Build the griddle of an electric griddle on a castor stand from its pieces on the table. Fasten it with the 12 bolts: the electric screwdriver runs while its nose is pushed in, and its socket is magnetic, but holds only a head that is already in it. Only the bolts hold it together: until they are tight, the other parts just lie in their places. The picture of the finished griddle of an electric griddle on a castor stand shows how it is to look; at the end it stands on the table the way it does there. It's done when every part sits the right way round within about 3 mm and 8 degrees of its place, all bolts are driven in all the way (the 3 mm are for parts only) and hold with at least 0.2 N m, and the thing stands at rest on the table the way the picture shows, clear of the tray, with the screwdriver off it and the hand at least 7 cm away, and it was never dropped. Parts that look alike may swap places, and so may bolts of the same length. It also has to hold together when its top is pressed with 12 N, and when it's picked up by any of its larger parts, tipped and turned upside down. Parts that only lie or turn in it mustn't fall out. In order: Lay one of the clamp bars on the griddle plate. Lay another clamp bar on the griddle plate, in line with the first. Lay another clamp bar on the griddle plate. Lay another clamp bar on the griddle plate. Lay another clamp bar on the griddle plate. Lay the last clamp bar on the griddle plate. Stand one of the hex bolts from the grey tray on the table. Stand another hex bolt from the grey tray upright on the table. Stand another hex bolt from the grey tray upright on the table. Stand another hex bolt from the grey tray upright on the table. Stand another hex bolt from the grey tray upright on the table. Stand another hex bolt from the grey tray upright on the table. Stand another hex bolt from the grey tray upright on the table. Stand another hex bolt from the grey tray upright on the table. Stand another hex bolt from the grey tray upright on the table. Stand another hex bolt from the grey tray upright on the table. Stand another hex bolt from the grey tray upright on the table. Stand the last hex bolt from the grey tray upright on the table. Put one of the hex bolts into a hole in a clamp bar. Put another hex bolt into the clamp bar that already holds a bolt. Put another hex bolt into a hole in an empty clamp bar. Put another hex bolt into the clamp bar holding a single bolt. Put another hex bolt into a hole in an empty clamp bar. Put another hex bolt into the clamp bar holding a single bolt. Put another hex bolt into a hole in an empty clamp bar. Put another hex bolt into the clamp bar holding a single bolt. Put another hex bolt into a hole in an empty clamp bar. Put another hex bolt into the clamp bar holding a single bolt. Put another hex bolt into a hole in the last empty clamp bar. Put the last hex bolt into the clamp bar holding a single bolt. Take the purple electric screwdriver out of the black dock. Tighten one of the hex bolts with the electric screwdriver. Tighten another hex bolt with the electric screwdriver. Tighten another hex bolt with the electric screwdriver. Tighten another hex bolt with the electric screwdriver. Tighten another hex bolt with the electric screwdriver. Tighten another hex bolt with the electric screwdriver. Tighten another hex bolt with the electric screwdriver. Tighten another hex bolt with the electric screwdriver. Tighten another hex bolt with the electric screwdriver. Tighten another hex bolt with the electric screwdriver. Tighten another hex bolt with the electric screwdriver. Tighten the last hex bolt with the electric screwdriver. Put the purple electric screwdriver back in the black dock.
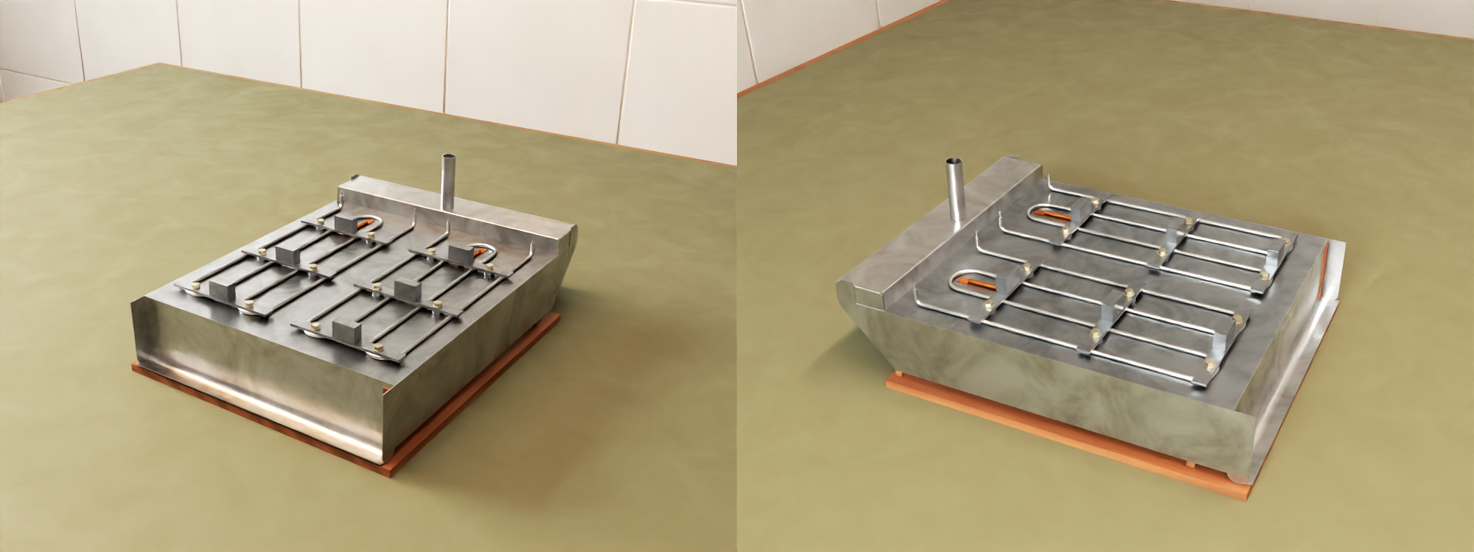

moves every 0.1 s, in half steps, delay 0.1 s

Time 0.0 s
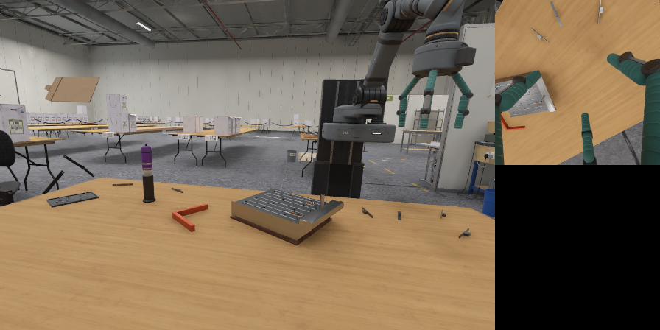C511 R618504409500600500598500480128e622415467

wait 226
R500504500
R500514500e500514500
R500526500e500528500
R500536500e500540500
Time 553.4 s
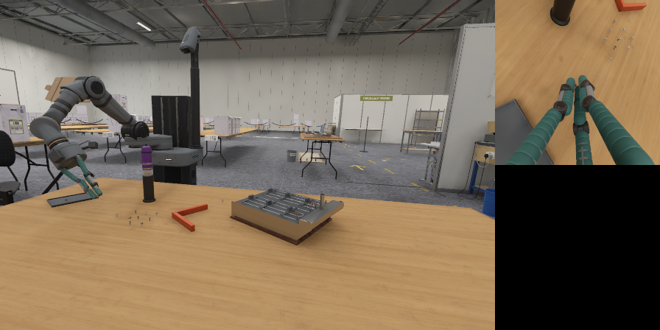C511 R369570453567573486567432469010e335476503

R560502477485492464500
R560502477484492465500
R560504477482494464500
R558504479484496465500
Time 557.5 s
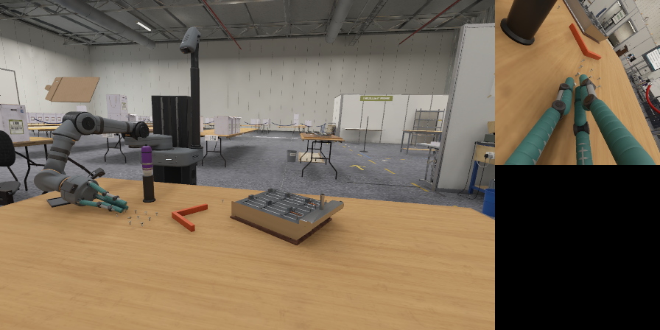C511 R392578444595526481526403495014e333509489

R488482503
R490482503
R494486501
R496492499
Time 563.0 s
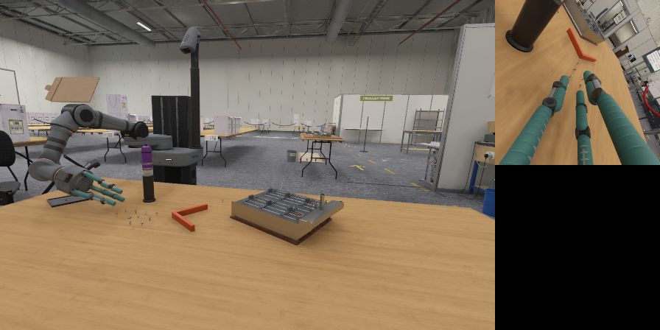C511 R388570445594529482530405500034e331500492

R477498508478490516500
R474498508476488519500
R473498510473488522500
R473498510473486522500
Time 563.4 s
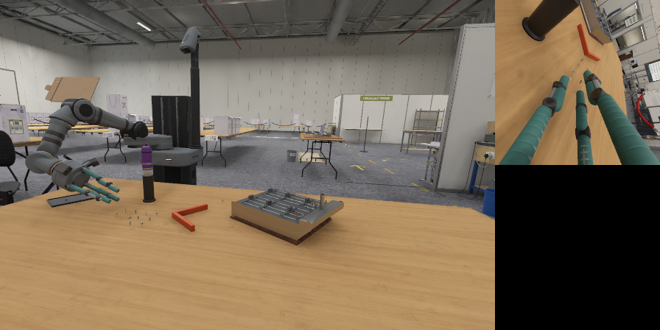C511 R383569446591537482540410516034e329496494

R473498510474484521500
R473500510476484522500
R473498510476484522500
R473498510476482522500
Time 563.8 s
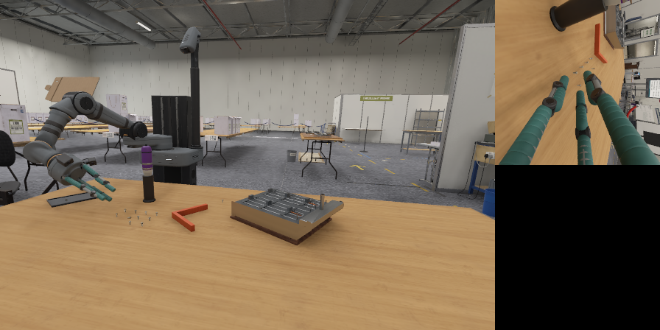C511 R377569449585550484552425541034e329487498

R473500510476482522500
R473500510476480522500
R473498510477480520500
R473498510479480522500
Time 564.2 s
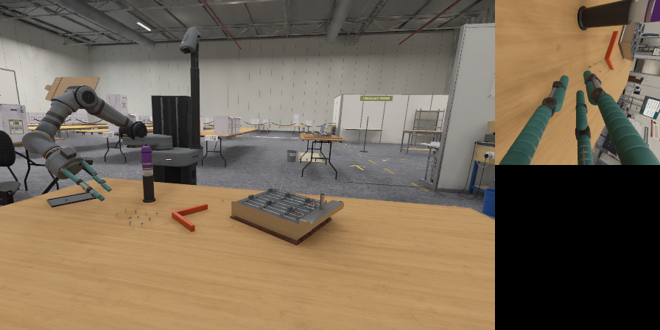C511 R371569451579560485556441558034e329483501

R473500510479478522500
R474500508480476520500
R473500510482476521500
R473498510482476521500
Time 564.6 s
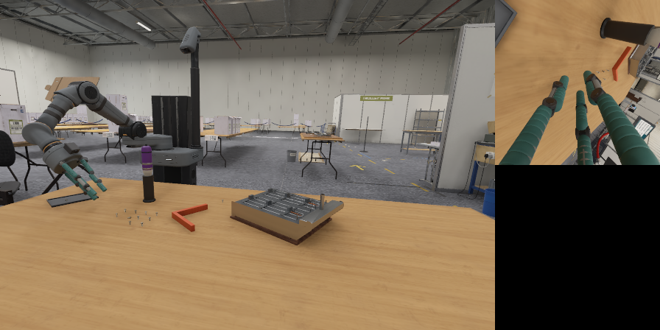C511 R366568453571569486553461576034e330479504

R473498510482476521500
R473500510483476520500
R474500508484474521500
R473500510484474521500
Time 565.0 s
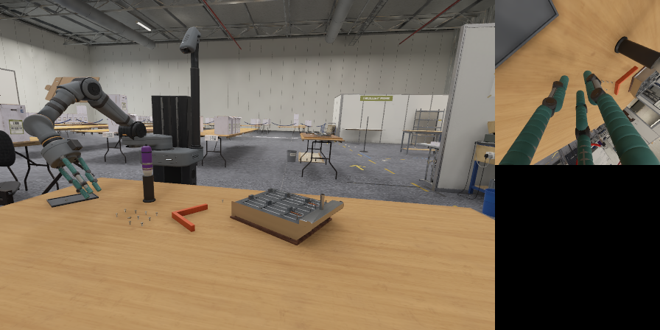C511 R359568455560579488540483590034e331474508

R474500508486472519500
R471500508487472520500
R471500508487472520500
R474498511488472519500
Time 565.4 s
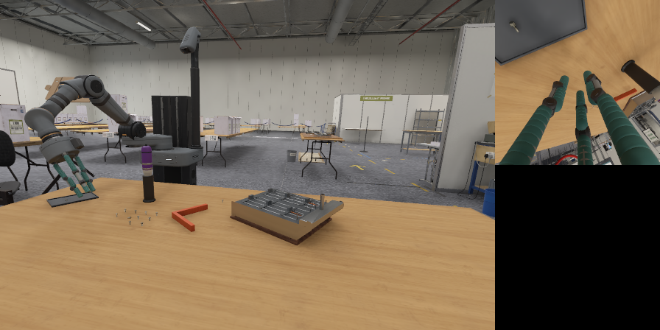C511 R353568457549586491521499598034e333471510

R473498510488470519500
R473500510490470520500
R474500511490470520500
R476500509491470518500
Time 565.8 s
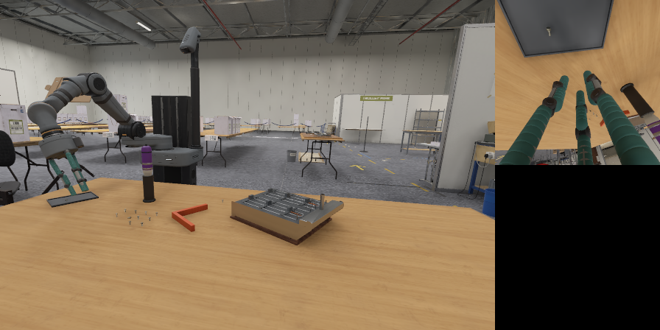C511 R347568459538592493498509600034e334468513

R473500510494470518500
R471500508494468518500
R473500510494468518500
R473500510496468519500
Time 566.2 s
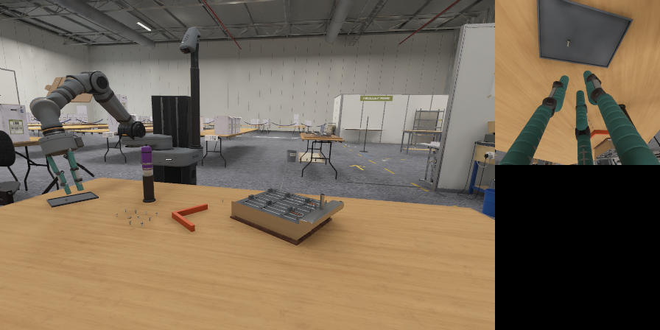C511 R341568462527596495473513595034e336467514

R473500510496468519500
R474500508497468518500
R474498508500468517500
R476498509500468517500
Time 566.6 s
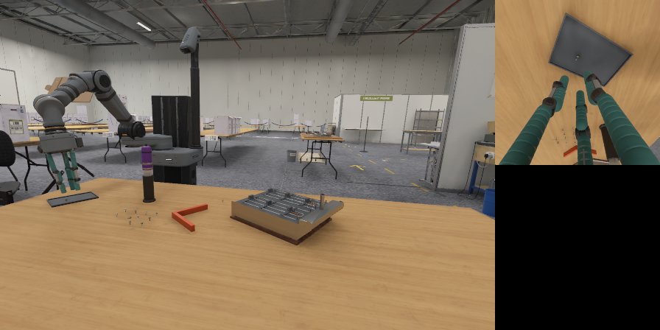C511 R335568464514599497449510585034e337466515

R477500508500470517500
R478500509502474514500
R482502507502478511500
R488508503501486508500
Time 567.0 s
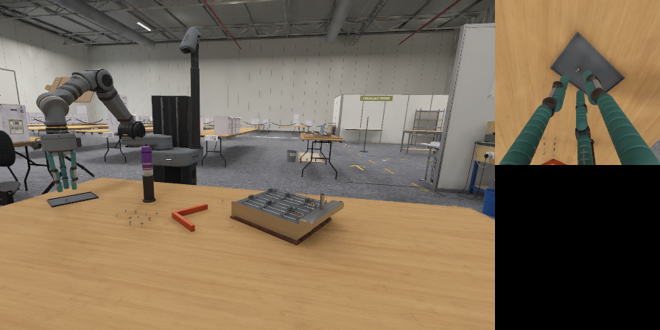C511 R330568465503600499431503572034e339465516

R490516503501492506500
R496522502
R499522502
R500518500
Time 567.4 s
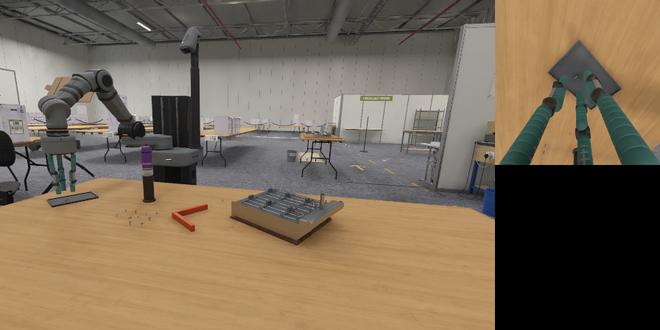C511 R328571466500600500427500568034e339466515

R500510500500500500500
R500504500
hold
hold
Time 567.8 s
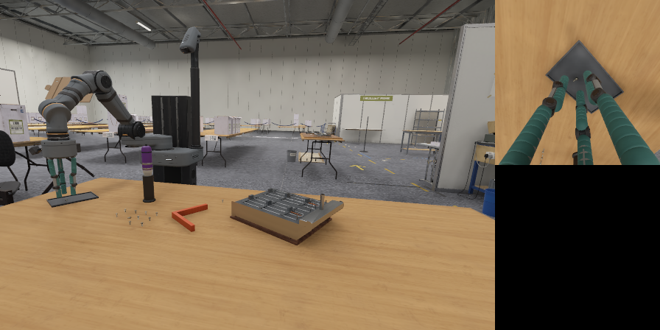C511 R328574466500600500427500568034e339467514

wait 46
R500502500500500500480
hold
R500500500
hold
hold
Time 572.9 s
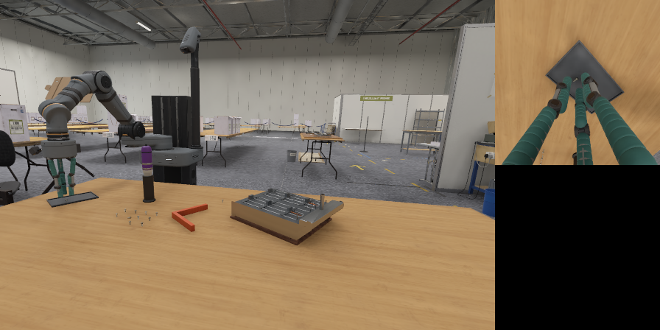C511 R328574466500600500427500568014e339467514

hold
hold
R499504502
R496512502
R495516504500500497500
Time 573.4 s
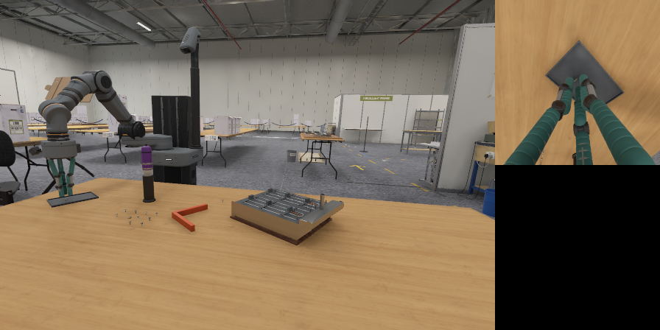C511 R328575466500600500427500568014e338467513

R494514505
R495512504
R499514502
R502512501
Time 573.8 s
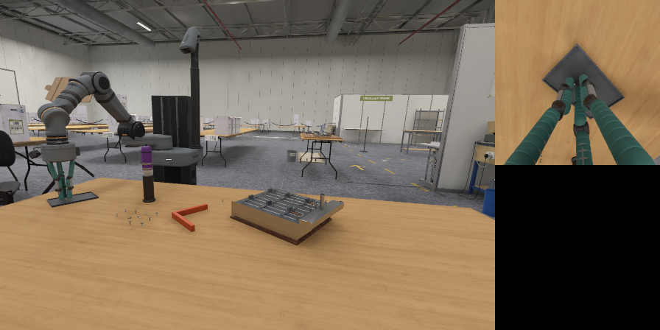C511 R327578467501600500427501568014e337468513

R500508500
R500504500
hold
hold
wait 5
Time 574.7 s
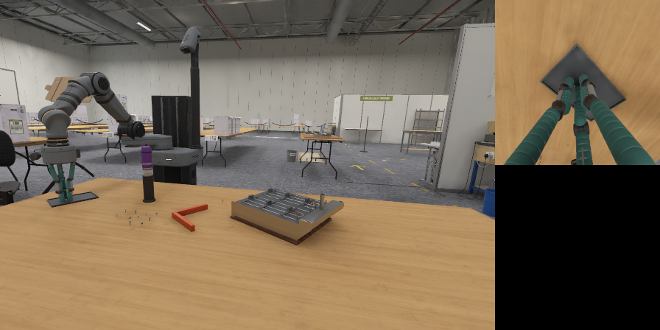C511 R327579467501600500427501568014e337469512

hold
R500500500500500500495
hold
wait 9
R500498500
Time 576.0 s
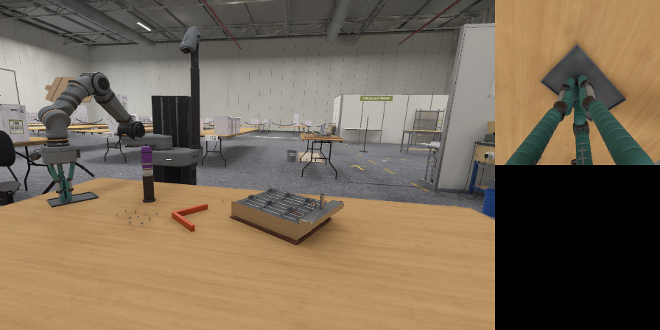C511 R327579467501600500427501568010e337469512

R500492500
R500482500
R500474500
R500470500
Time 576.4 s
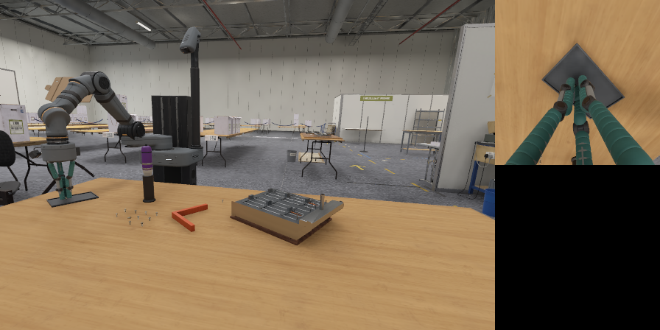C511 R327575467501600500427501568010e337467514

R501468498501502498500
R506474499501508496500
R510486497499514494500
R515496494500520490500
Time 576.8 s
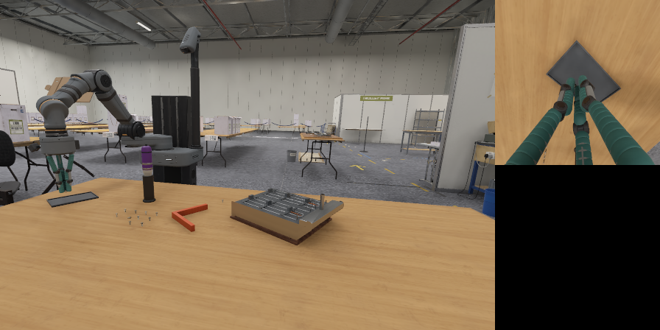C511 R328570467504600499431503572010e337465516

R520500490500524487500
R523502490499530484500
R526500492500532483500
R526498492502534481500
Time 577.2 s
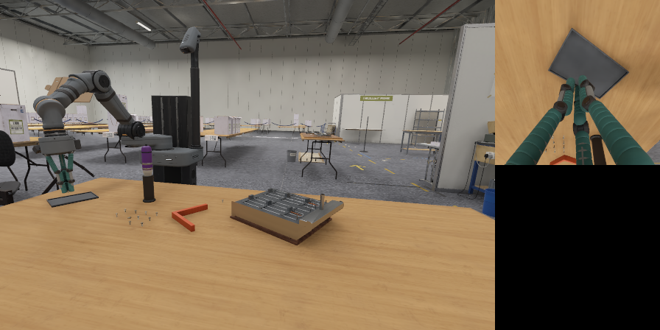C511 R333570465515599498449510585009e336466515

R527500490502534481500
R527502490503532482500
R526500492506532482500
R526500489507532480500
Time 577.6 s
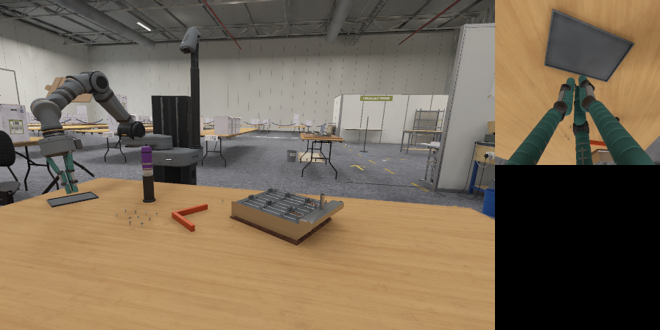C511 R339570463527596495474512596009e334468514

R526500489507532480500
R527502490507532480500
R527500490507532480500
R524500491509532482500
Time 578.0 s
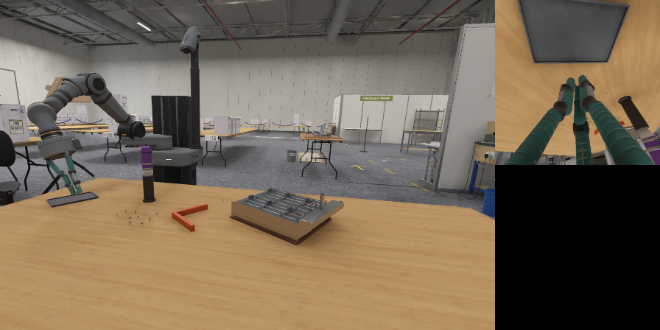C511 R344570460538592493496509600009e332470512

R524502491512530481500
R527502490513530480500
R526500489513530480500
R524500491513528480500
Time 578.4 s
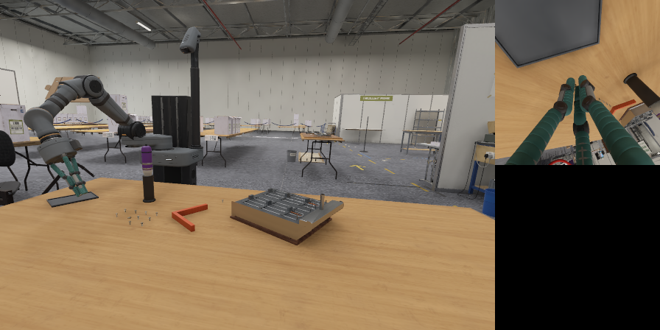C511 R350570458551586491523497597009e330473510

R526500492513528480500
R527502490516528479500
R526500489517528480500
R526500489517526480500
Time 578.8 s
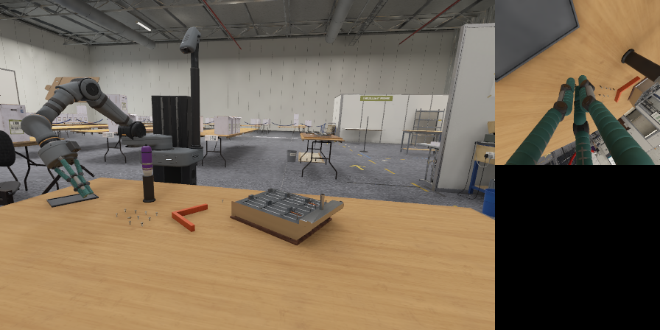C511 R356570456561578488542481589009e329476507

R526500492518526479500
R526502492518526479500
R526502489518524479500
R527500490521522478500
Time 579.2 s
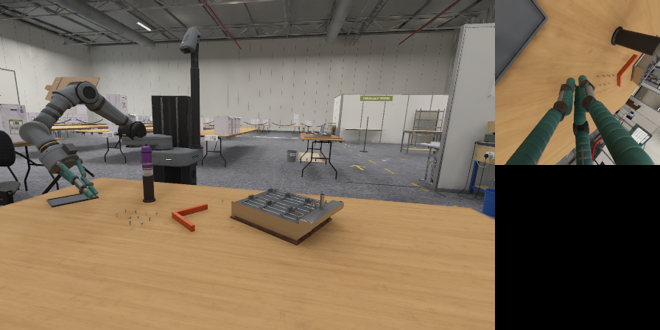C511 R362571454571570486553461575009e327480504

R527500490521522478500
R527500490521522478500
R527502490521522478500
R527502490524520478500
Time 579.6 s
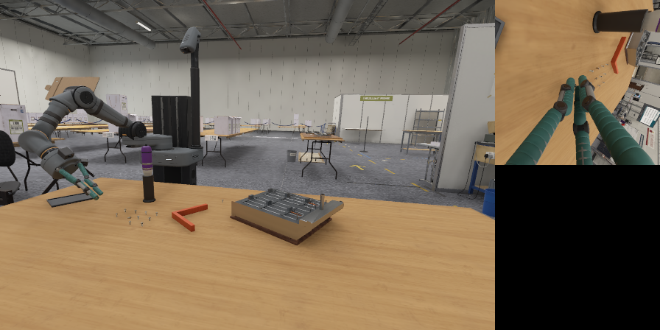C511 R368571451579560485556441558010e326485501

R527502490524520478500
R526500489524518478500
R526500492524518478500
R527502490526516479500
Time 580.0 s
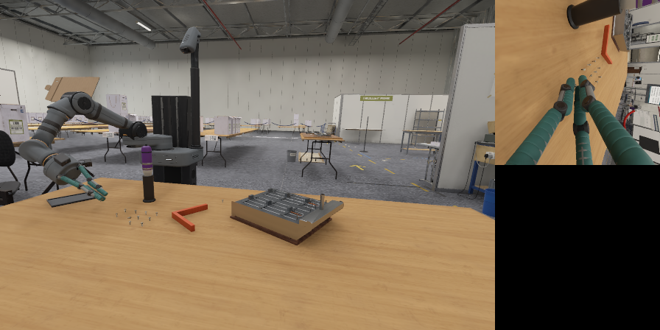C511 R374571449586549483551422537010e326491498

R527502490527516478500
R527502490527514478500
R524500491527514478500
R524500491526512479500
